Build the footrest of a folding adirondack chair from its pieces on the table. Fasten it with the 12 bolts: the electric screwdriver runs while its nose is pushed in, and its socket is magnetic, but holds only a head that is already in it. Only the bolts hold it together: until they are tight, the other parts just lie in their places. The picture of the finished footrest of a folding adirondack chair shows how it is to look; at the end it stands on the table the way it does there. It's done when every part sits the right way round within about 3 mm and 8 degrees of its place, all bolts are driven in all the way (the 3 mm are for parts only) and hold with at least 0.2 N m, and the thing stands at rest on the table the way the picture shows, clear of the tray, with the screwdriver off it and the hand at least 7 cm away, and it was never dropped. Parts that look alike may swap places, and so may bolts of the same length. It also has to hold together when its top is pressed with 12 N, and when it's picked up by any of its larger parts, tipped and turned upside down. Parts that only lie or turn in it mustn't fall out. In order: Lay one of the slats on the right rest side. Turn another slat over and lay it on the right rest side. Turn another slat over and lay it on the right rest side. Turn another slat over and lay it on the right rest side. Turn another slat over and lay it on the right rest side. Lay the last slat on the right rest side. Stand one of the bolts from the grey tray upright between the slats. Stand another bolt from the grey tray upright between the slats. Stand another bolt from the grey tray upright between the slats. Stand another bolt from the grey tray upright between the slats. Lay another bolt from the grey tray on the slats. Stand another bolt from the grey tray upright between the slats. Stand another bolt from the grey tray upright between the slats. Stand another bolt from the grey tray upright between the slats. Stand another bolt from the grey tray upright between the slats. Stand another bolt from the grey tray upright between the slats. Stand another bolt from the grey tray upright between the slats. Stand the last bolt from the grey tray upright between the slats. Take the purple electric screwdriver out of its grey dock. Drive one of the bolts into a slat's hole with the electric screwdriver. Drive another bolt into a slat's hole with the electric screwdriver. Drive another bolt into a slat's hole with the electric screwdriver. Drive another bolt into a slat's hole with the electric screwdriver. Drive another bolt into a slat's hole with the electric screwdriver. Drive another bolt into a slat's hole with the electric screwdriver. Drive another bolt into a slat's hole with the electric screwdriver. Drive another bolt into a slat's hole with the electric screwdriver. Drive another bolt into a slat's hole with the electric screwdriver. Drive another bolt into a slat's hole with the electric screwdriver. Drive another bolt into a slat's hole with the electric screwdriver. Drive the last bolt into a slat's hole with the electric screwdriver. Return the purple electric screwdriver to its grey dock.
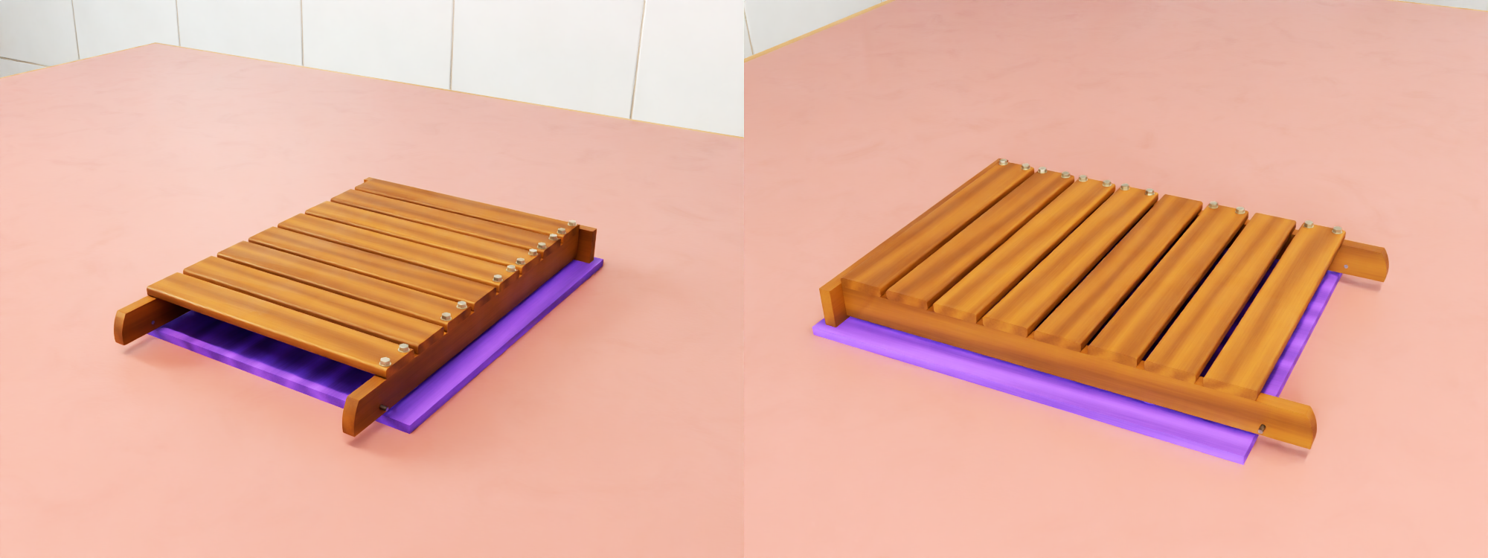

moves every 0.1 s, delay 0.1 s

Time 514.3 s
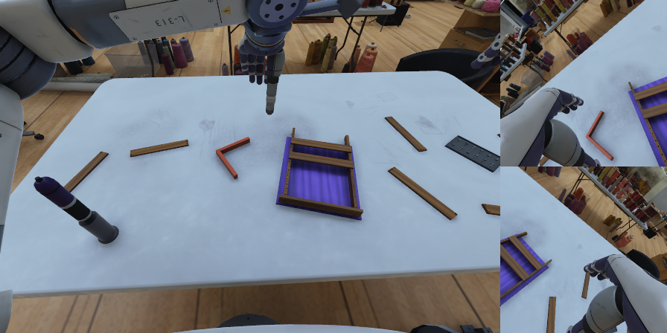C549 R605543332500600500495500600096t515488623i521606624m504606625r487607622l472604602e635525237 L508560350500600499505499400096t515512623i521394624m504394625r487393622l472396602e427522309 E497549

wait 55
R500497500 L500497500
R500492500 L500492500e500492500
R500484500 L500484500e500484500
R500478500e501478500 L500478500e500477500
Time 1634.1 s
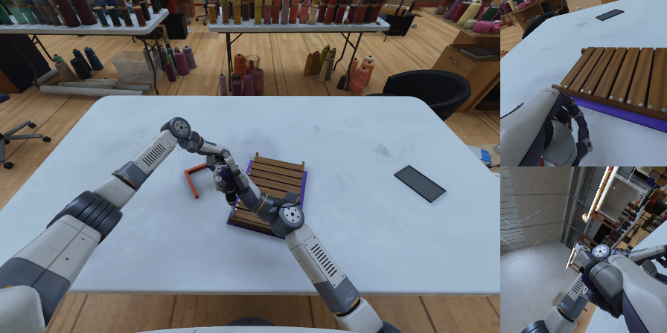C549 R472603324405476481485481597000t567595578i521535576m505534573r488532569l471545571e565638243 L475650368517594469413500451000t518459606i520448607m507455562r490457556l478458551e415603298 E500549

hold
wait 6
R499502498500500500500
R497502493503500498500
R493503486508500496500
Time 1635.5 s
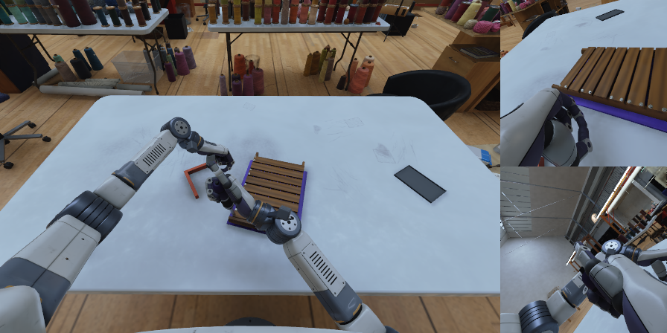C549 R467606315403490478482465592000t567595578i521535576m505534573r489532569l471545571e567638241 L475650368517594469413500451000t518459606i520448607m507455562r490457556l478458551e415603298 E500549

R488511478513500492500
R492506486509500494500
R496500493504500497500
R501493501499500500500e508499508
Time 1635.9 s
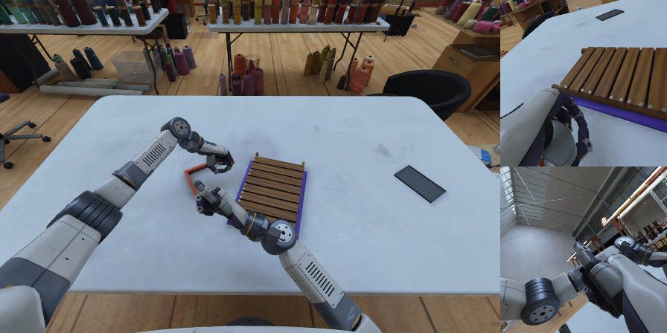C549 R463610307403503477479453585000t567595578i521535576m505534573r489532569l471545571e566638237 L475650368517594469413500451000t518459606i520448607m507455562r490457556l478458551e415603298 E500549

R505486509495500503500e515497519
R507484512493500503500e517496522
R504489509e511496515
R502496503e505498506
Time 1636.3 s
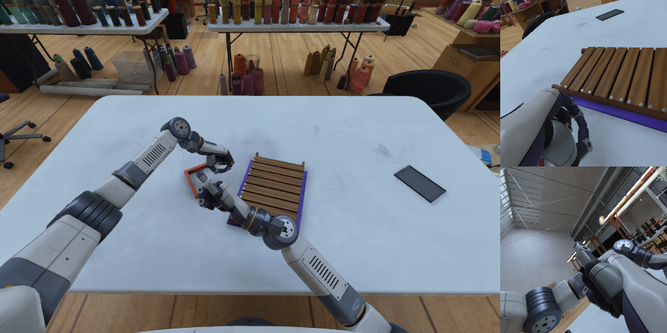C550 R464605310403498477480458589000t567595578i521535576m505534573r489532569l471545571e570637242 L475650368517594469413500451000t518459606i520448607m507455562r490457556l478458551e415603298 E500549

Re502499502
Re502500501
Re502500501
Re502500501
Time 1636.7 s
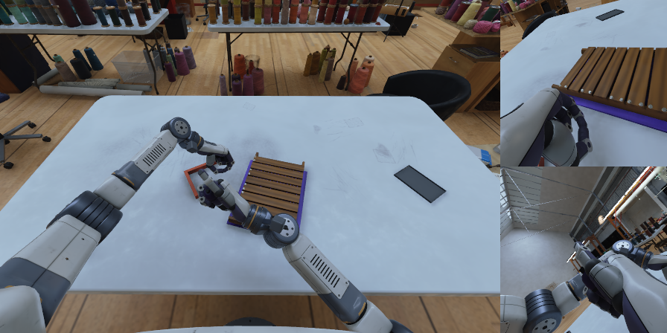C549 R465605310403498477480458589000t567595578i521535576m505534573r489532569l471545571e571637244 L475650368517594469413500451000t518459606i520448607m507455562r490457556l478458551e415603298 E500549

R500500500501500500500e502500501
hold
hold
hold
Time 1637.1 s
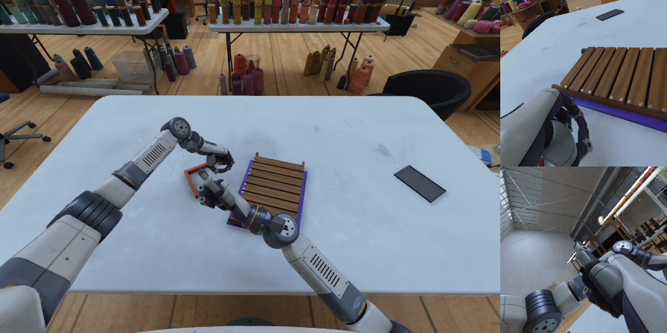C549 R465604310403497477481458588000t567595578i521535576m505534573r489532569l471545571e571637244 L475650368517594469413500451000t518459606i520448607m507455562r490457556l478458551e415603298 E500549

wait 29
R501497502499500500500 L500497500
R504492506496500502500 L500491500
R507486512493500503500 L500485500
R511482517491500505500e512495518 L500482500
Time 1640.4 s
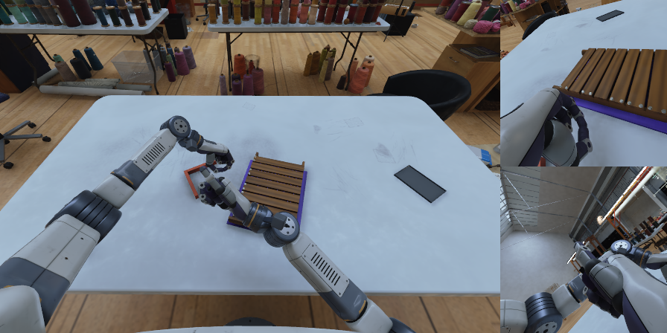C549 R465603312403494477481461590000t567595578i521535576m505534573r489532569l471545571e572637245 L475648368517594469413500451000t518459606i520448607m507455562r490457556l478458551e415603298 E500549

R512479519490500506500 L500484500
R513479520489500506500 L500488500
R511480518489500506500 L500492500
R510483516490501505500 L500495500
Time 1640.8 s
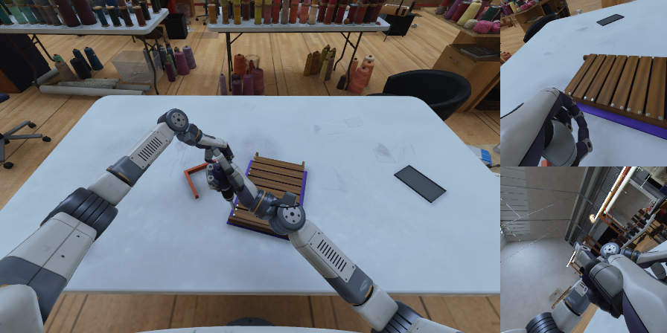C549 R471593320404482479484474595000t567595578i521535576m505534573r489532569l471545571e577634254 L475642368517594469413500451000t518459606i520448607m507455562r490457556l478458551e413601299 E500549

R508487512493501504500 L500497500
R506491508495500502500
R503494505497500502500
R501496503498500501500
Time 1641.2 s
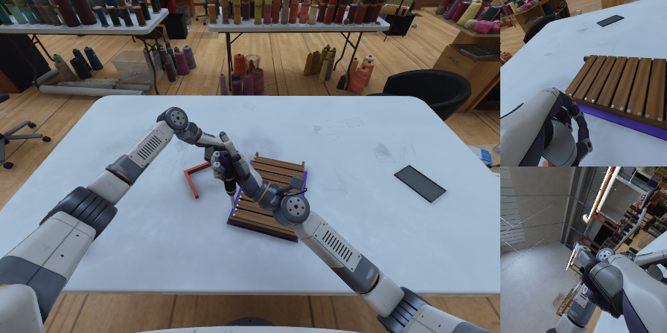C549 R473589324405476481485481597000t567595578i521535576m505534573r489532569l471545571e580632258 L475641368517594469413500451000t518459606i520448607m507455562r490457556l478458551e413601299 E500549

hold
hold
hold
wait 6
R500498500 L500498500
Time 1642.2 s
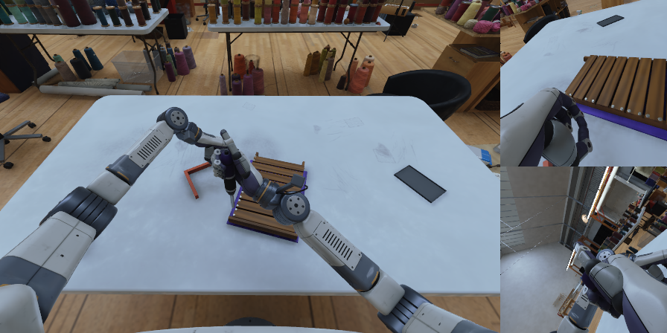C549 R473589325405475482486482597000t567595578i521535576m505534573r489532569l471545571e580631259 L475641368517594469413500451000t518459606i520448607m507455562r490457556l478458551e413600299 E500549

R500492500e502491502 L500492500e500492500
R501484500e502482501 L500484500e500483500
R501477500e501476500 L500478500e500476500
R500479499e501477501 L500479499e500478500
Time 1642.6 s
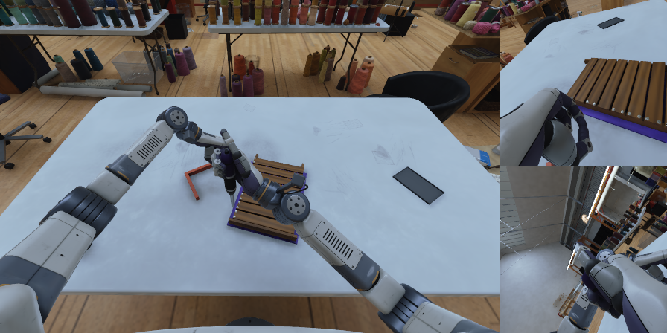C550 R473588325405475482486482597000t567595578i521535576m505534573r489532569l471545571e581632259 L475641368517594469413500451000t518459606i520448607m507455562r490457556l478458551e413602299 E500549

R500485500 L500485499
hold
R500498501 L500499500
hold
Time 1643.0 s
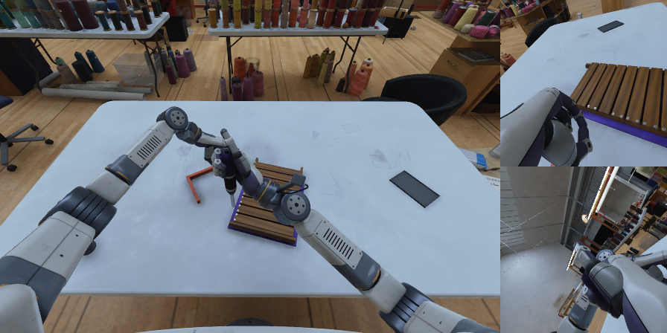C549 R473588325405475482486482597000t567595578i521535576m505534573r489532569l471545571e581631260 L475641368517594469413500451000t518459606i520448607m507455562r490457556l478458551e413600299 E500549

hold
R500500499
hold
hold
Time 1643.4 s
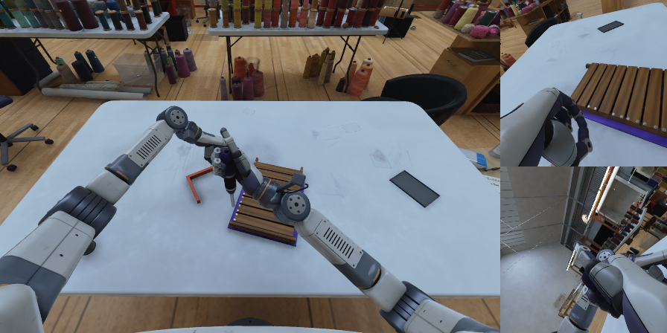C549 R473588325405475482486482597000t567595578i521535576m505534573r489532569l471545571e582631260 L475640368517594469413500451000t518459606i520448607m507455562r490457556l478458551e413600299 E500549

hold
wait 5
R499499496500499499500
R496498490500497499500
R492495481500493500500
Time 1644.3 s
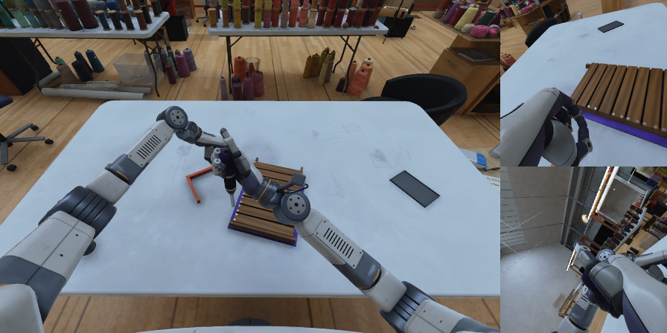C549 R473588324405475481486482597000t567595578i521535576m505534573r489532569l471545571e582630260 L475640368517594469413500451000t518459606i520448607m507455562r490457556l478458551e413600299 E500549

R488492471500490500500
R486491465500488500500
R487492465501488499500
R489492470501489499500
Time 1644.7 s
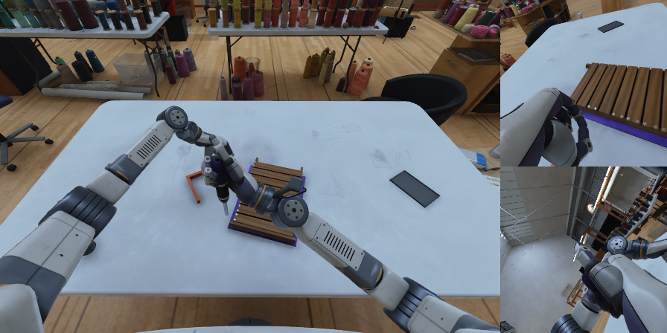C549 R469585314408475471474483595000t567595578i521535576m505534573r489532569l471545571e584629262 L475640368517594469413500451000t518459606i520448607m507455562r490457556l478458551e413600299 E500549

R490493476501491499500
R493494483500494500500
R495496488500496500500
R497497491500497499500
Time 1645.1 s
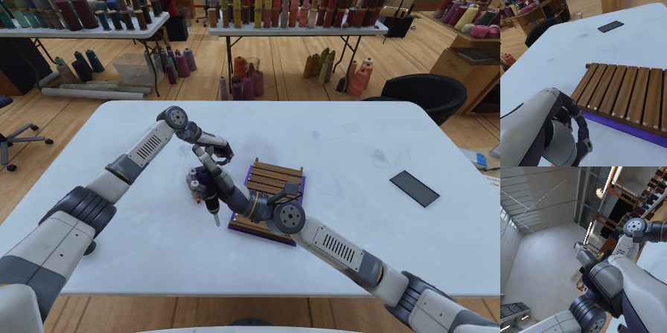C549 R465582304412475459463482591000t567595578i521535576m505534573r489532569l471545571e584628265 L475640368517594469413500451000t518459606i520448607m507455562r490457556l478458551e413600299 E500549

R498498495501498499500
hold
hold
hold
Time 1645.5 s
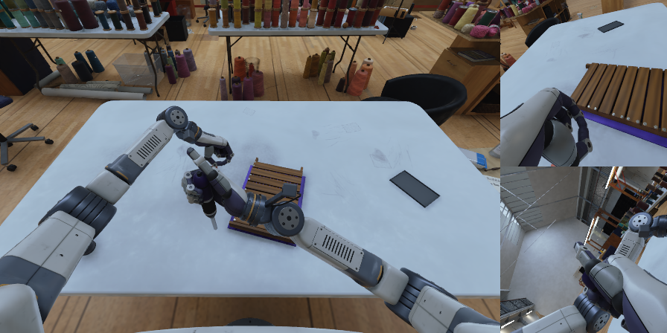C549 R464582301413475457460482590000t567595578i521535576m505534573r489532569l471545571e584627266 L475640368517594469413500451000t518459606i520448607m507455562r490457556l478458551e413600299 E500549

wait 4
R500500499
hold
hold
B500504500
B500511500
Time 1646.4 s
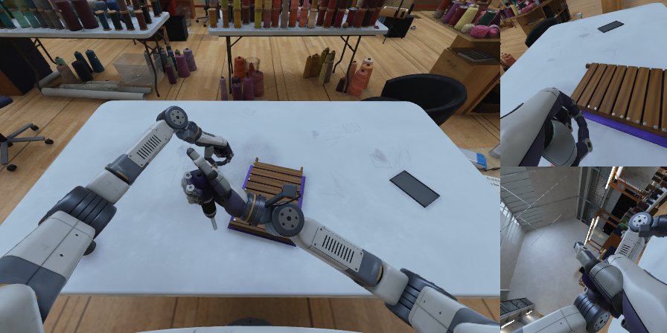C549 R464582301413475457460482590000t567595578i521535576m505534573r489532569l471545571e584627266 L475640368517594469413500451000t518459606i520448607m507455562r490457556l478458551e412600299 E500549

B500521500
B500531500
B500540499
B500548499
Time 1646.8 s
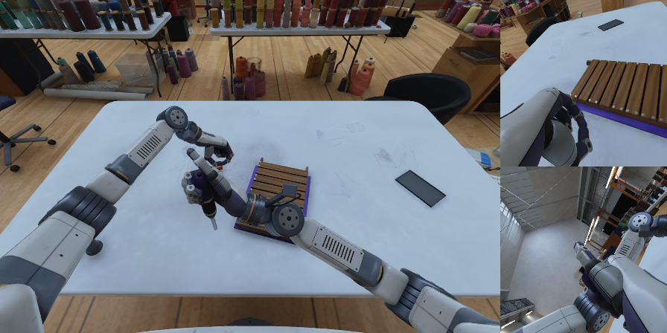C549 R464582301413475457460482590000t567595578i521535576m505534573r489532569l471545571e581627266 L475640368517594469413500451000t518459606i520448607m507455562r490457556l478458551e410600299 E500549

B500555499
B501561500
B501566500
B500568500
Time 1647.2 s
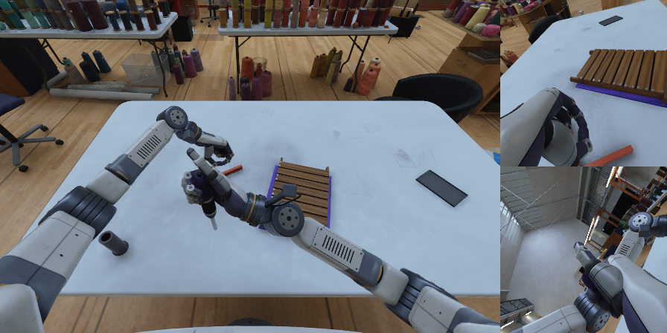C549 R464582301413475457460482590000t567595578i521535576m505534573r489532569l471545571e584627266 L475640368517594469413500451000t518459606i520448607m507455562r490457556l478458551e412600299 E500549

B499570499
B500570499
B501569499
B500567499
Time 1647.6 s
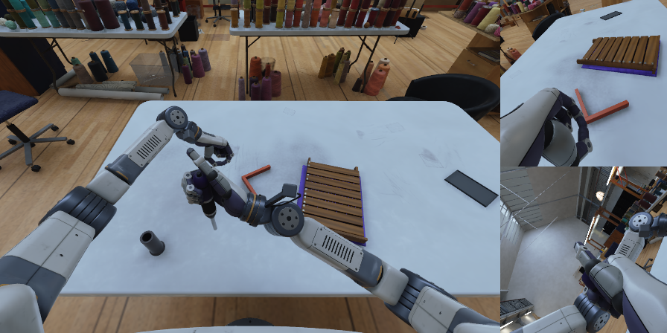C549 R464582301413475457460482590000t567595578i521535576m505534573r489532569l471545571e581627266 L475640368517594469413500451000t518459606i520448607m507455562r490457556l478458551e409600299 E500549

B499564499
B500559500
B500553500
B500545500
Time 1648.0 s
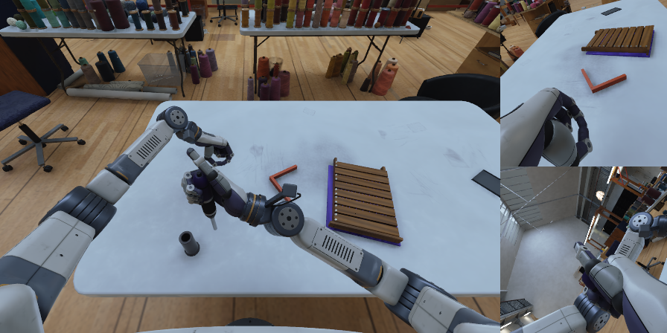C549 R464582301413475457460482590000t567595578i521535576m505534573r489532569l471545571e585627266 L475640368517594469413500451000t518459606i520448607m507455562r490457556l478458551e413600299 E500549

B500538499
B500529499
B500519500
B500509500
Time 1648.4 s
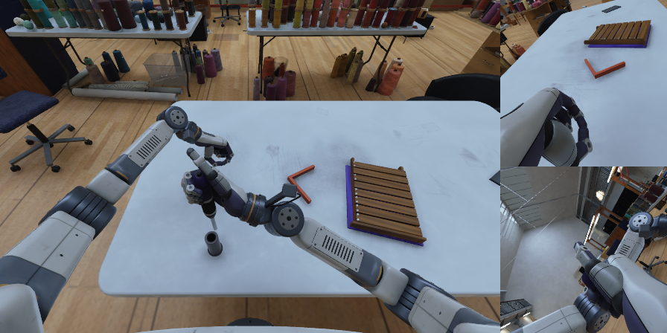C549 R464582301413475457460482590000t567595578i521535576m505534573r489532569l471545571e584627266 L475640368518594469413501451000t518459606i520448607m507455562r490457556l478458551e413600299 E500549

hold
hold
hold
hold
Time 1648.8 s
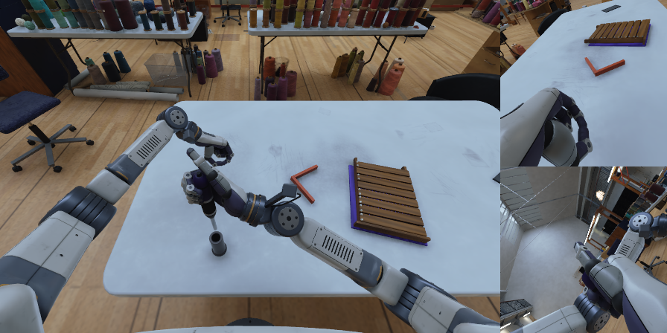C549 R464582301413475457460482590000t567595578i521535576m505534573r489532569l471545571e584627266 L475640368517594469413500451000t518459606i520448607m507455562r490457556l478458551e412600299 E500549

hold
hold
hold
hold
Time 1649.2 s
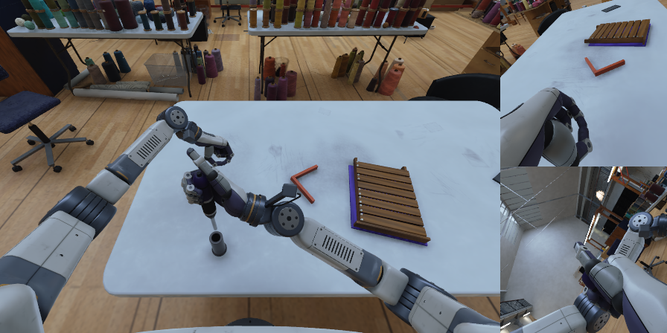C549 R464582301413475457460482590000t567595578i521535576m505534573r489532569l471545571e584627266 L475640368517594469413500451000t518459606i520448607m507455562r490457556l478458551e413600299 E500549

hold
hold
hold
hold
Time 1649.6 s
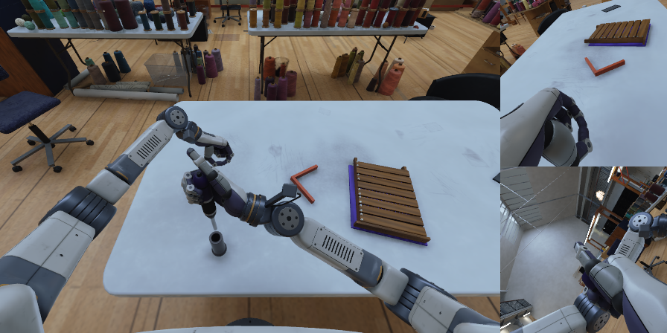C549 R464582301413475457460482590000t567595578i521535576m505534573r489532569l471545571e584627266 L475640368517594469413500451000t518459606i520448607m507455562r490457556l478458551e413600299 E500549

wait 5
L498497498501499499500
L494491494503497498500
L487483488506494497500
L480473481509490495500
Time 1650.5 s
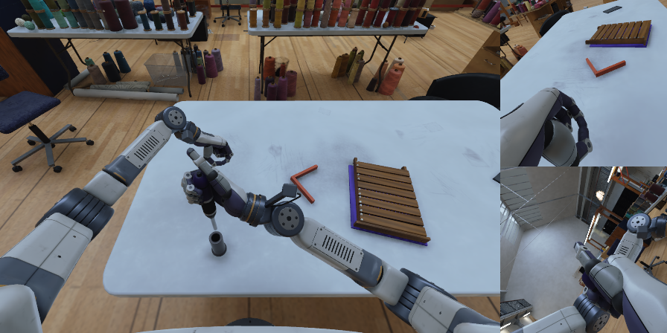C550 R464582301413475457460482590000t567595578i521535576m505534573r489532569l471545571e584627266 L474638367519594472414503449000t518459606i520448607m507455562r490457556l478458551e407602295 E500549

L474466475511487493500
L472463471512486492500
L472463470512486492500
L471464470512486493500
